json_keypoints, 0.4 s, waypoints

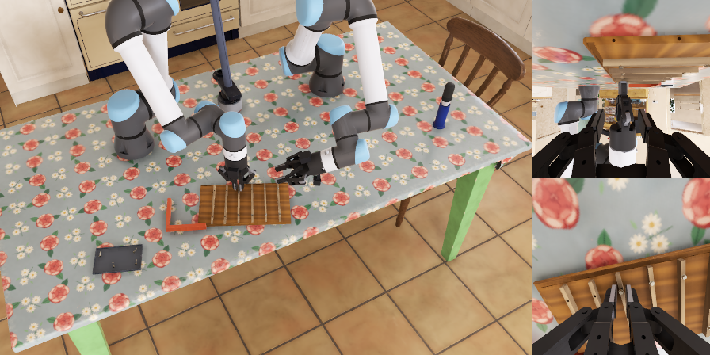R 452 -154 806, 1 1 -100, 59 81 1, 12. L 512 -17 853, -39 -84 -37, 90 -43 1, 48. Camera 1603 -565 2151, -62 28 -73, 42 91 -1
{"right": {"points": [451.1, -154.6, 925.5, 442.7, -166.5, 805.4, 461.5, -140.6, 805.7]}, "left": {"points": [558.7, 84.1, 897.5, 542.2, -31.1, 852.8, 480.9, -2.3, 852.4]}}

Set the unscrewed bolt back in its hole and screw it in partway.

{"right": {"points": [452.1, -154.7, 925.5, 456.2, -168.9, 805.4, 448.3, -137.9, 805.7]}, "left": {"points": [558.8, 84.0, 897.5, 542.2, -31.3, 852.9, 480.9, -2.4, 852.5]}}
